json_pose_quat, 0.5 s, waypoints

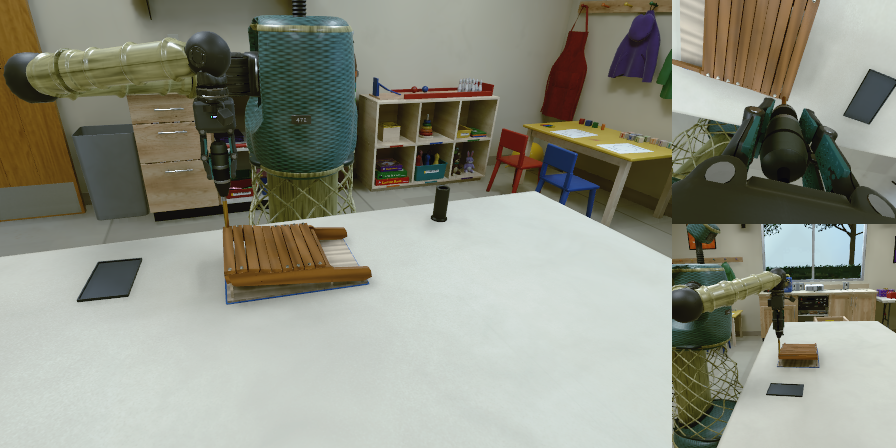R 583 -179 221, 0 0 -100, 18 -98 0, 35. Base. Camera 1463 4 517, -89 8 -45, 8 100 2
{"arm": {"position": [0.583, -0.179, 0.221], "rotation": [0.001, 0.996, 0.092, -0.001], "gripper": 0.035}, "base": [0.000, 0.000, 0.000]}

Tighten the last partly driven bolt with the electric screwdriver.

{"arm": {"position": [0.582, -0.179, 0.230], "rotation": [0.001, 0.996, 0.091, 0.000], "gripper": 0.025}}
